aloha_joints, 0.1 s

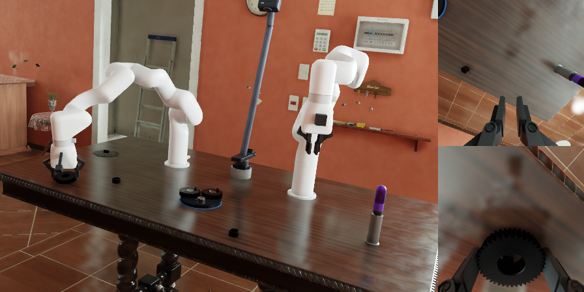R joints -7 44 -13 88 2 58 -53, 610 -525 25, -19 -7 -98, 56 -83 -5, 83. L joints 52 -17 -61 109 -15 80 26, 479 468 320, 0 -1 -100, -52 85 -1, 17. Camera 1949 877 649, -86 -45 -23, -48 88 9
[0.902, -0.305, -1.067, 1.908, -0.268, 1.390, 0.452, 0.19, -0.128, 0.764, -0.219, 1.539, 0.031, 1.014, -0.919, 0.94]

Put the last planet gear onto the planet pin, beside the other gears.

[0.911, -0.283, -1.075, 1.897, -0.250, 1.406, 0.455, 0.24, -0.126, 0.755, -0.219, 1.539, 0.030, 1.023, -0.918, 0.83]
